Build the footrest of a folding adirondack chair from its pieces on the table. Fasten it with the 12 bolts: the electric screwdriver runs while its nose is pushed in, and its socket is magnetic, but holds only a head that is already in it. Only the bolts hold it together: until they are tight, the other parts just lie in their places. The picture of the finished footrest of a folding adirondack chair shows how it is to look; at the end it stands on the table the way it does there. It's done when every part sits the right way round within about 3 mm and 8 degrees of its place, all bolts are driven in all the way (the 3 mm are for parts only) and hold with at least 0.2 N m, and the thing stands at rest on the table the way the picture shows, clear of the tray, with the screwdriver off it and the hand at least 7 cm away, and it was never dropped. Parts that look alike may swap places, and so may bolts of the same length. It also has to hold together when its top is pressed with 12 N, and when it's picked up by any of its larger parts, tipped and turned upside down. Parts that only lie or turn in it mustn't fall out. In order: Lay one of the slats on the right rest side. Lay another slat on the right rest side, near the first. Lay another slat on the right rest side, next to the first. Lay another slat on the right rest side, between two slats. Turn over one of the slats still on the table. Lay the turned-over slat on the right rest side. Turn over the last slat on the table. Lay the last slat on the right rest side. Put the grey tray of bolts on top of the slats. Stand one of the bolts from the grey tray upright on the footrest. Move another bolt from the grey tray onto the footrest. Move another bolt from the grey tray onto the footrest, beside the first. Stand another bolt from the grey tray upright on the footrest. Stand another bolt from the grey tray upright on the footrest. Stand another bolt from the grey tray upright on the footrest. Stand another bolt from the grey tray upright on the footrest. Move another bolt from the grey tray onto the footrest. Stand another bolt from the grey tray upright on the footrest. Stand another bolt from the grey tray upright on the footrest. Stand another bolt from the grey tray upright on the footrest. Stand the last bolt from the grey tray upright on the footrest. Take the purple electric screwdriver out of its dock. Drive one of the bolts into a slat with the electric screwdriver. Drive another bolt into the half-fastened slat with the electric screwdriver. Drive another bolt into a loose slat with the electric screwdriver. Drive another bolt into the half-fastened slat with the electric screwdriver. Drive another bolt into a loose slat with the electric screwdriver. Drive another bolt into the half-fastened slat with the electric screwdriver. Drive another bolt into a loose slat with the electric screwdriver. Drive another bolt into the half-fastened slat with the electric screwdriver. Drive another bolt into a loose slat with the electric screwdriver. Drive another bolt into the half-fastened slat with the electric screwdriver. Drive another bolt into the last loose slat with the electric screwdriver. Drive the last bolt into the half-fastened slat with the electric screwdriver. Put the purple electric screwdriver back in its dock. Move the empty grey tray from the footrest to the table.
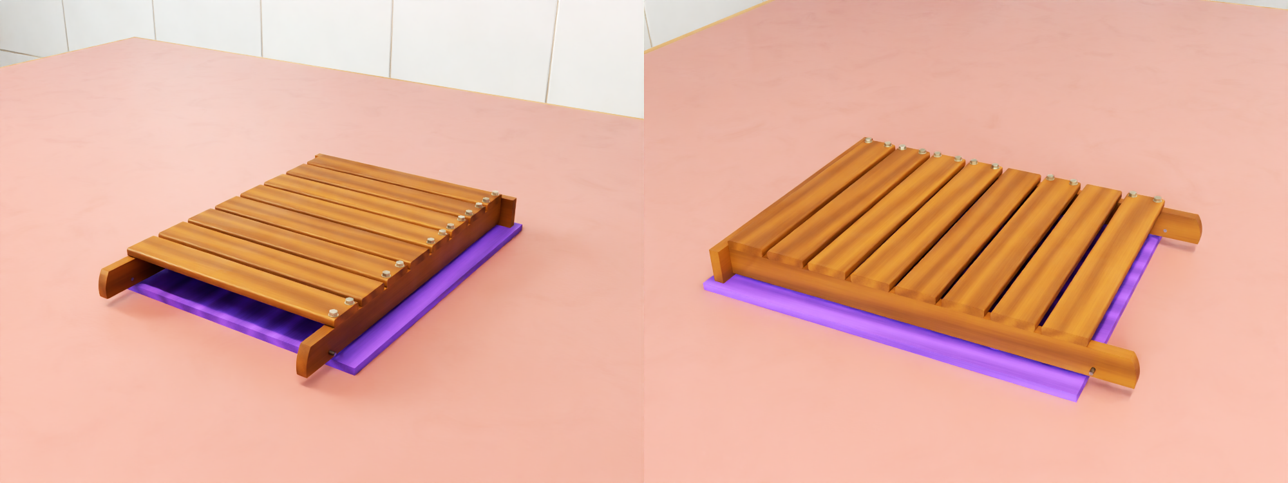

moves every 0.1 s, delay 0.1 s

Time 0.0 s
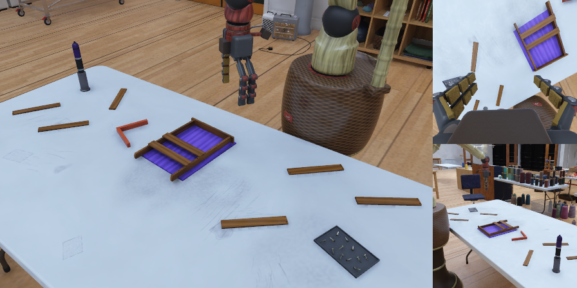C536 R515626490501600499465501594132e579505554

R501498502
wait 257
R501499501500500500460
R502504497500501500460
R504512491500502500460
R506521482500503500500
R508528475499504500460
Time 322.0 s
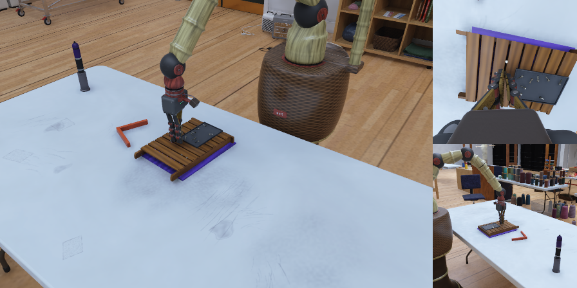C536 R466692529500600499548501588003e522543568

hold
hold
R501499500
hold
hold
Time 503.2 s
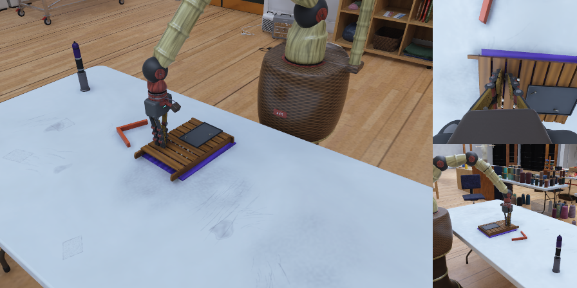C536 R452695529500600499557501582013e514551567

hold
hold
R502498501500500501497
hold
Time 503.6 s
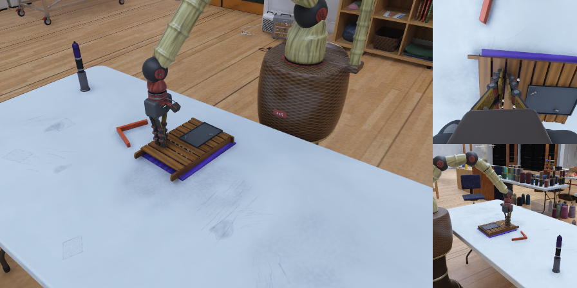C536 R452695529500600499557501582007e514551567

R501498500
hold
hold
hold
hold
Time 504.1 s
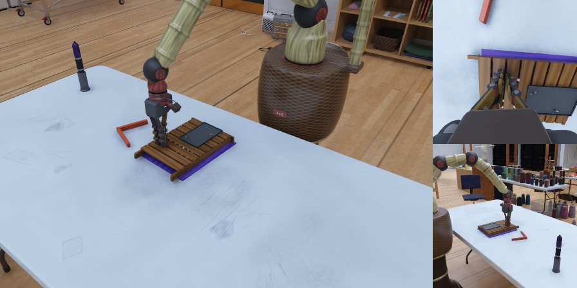C536 R452695529499600499557501582006e514551567

hold
hold
hold
hold
R501498500500500500505
R501498501
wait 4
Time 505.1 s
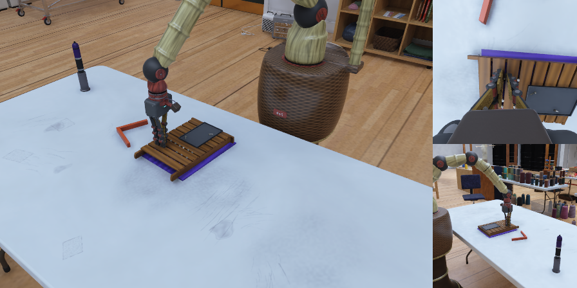C536 R452695529500600499557501582011e514551567

hold
hold
hold
hold
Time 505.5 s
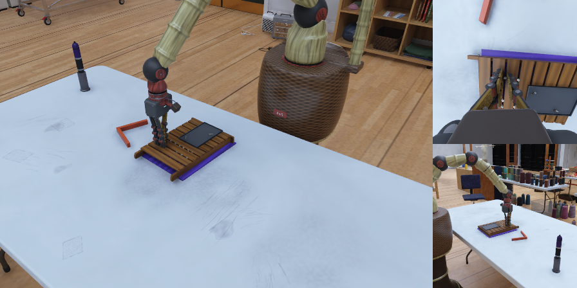C536 R452695529500600499557501582011e514551567

hold
hold
hold
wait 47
R502496500
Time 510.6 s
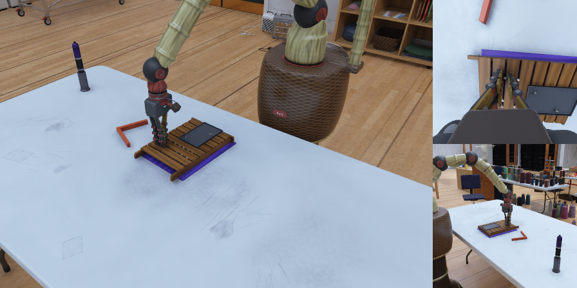C536 R452695529500600499557501582011e514551567

R503490501500498500500
R507485502500494500500
R515486505500486500500
R525491508500477500500
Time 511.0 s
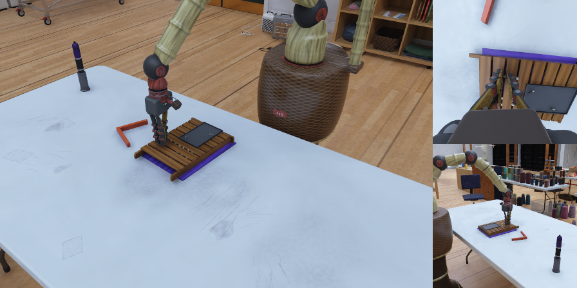C536 R453692529499600499553501585011e516548568

R531493509500470500500
R534495509500467500500
R535497509500466500500
R535497510500466499500
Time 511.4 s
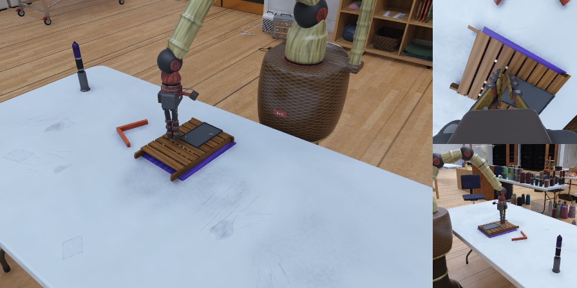C536 R467690533499600498508502600011e524539571

R535496510501466499500
R534496510501467500500
R530496510500471500500
R524497509500477499500
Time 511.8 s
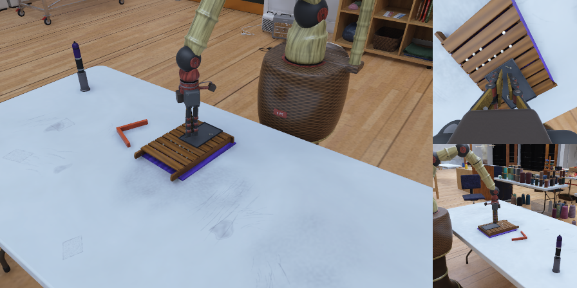C536 R479689537500600499464501593011e530534572

R516498506500484499500
R510499503500490499500
hold
R502498501500499500500
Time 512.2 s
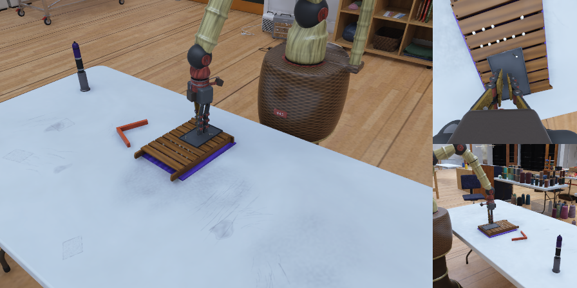C536 R487688540501600499440501580011e534531573

hold
hold
hold
hold
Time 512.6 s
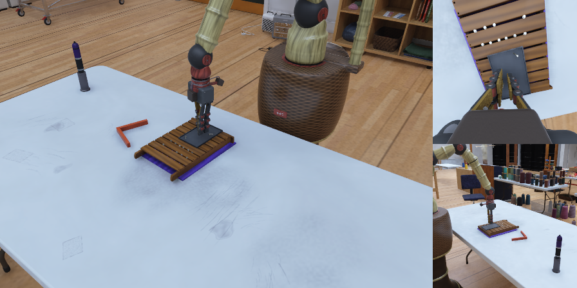C536 R487688540501600499440501580011e534531573

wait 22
R504499502
R510500505500501500500
R514502507500502500500
R514503507
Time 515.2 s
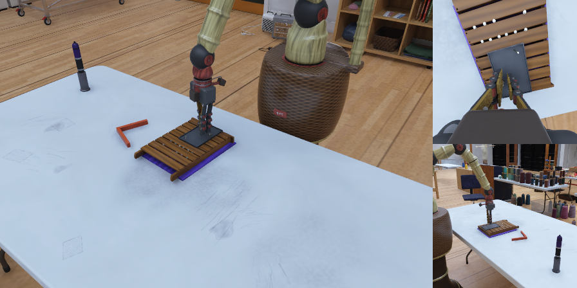C536 R490689542501600499441501581011e535530574

R511505506500501500500
R506507504
R501507502
R500505501
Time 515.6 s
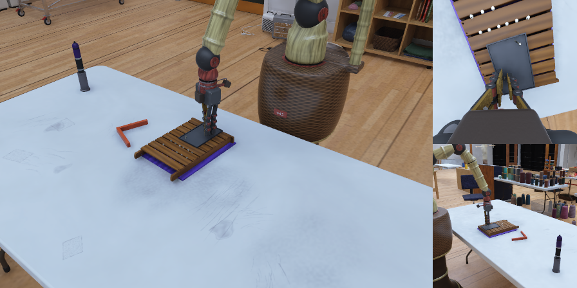C536 R493692543501600499442501581011e535532573

R500503502
R500502503
R499501503
R499500502
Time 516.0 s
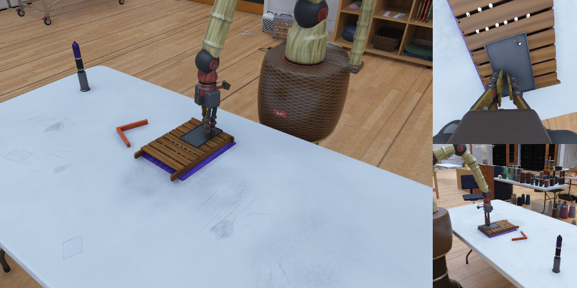C536 R493694544501600499442501581011e534533573

R500500502
hold
hold
R501500501500500500496
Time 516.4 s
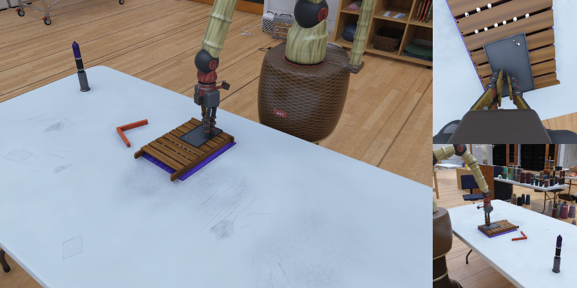C536 R492694544501600499442501581011e534533573

hold
hold
hold
R501500501500500500497
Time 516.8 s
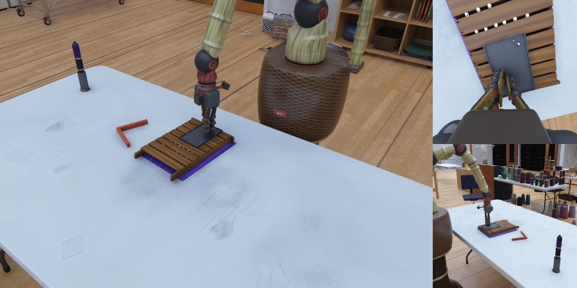C536 R492694544501600499442501581007e533533573

hold
hold
hold
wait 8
R500496501500501501500
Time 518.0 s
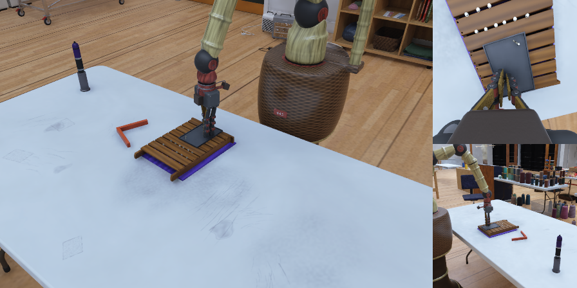C536 R492694544501600499442501582006e533533573

R498490500500502501500
R492487495500508500500
R485490490500517500507
R501499501500499500500
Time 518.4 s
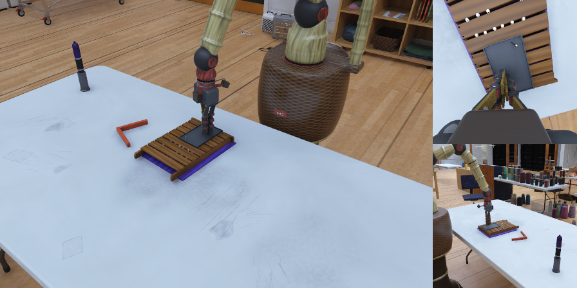C536 R490691543501600499450501587000e534532573

hold
hold
hold
hold
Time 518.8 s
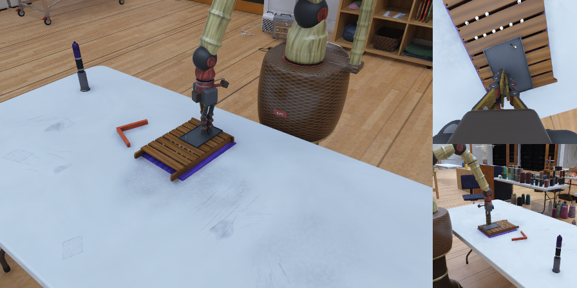C536 R491691543501600499446501584004e534531574

hold
hold
hold
hold
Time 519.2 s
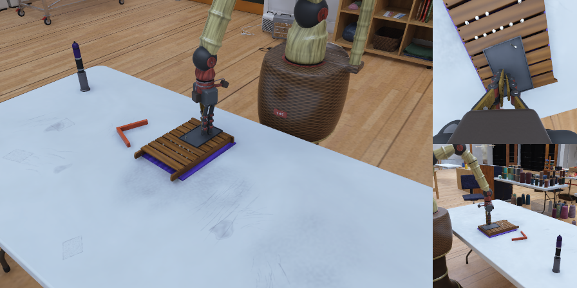C536 R491691543501600499446501584004e534531574

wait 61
R501497500500500500507
R500495497500499500500
R499493494500498500500
R499494493500498500500
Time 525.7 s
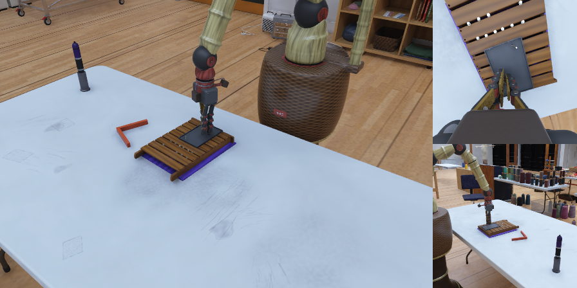C536 R490690542501600499445501583004e535531574

R499496494500498500500
hold
hold
hold
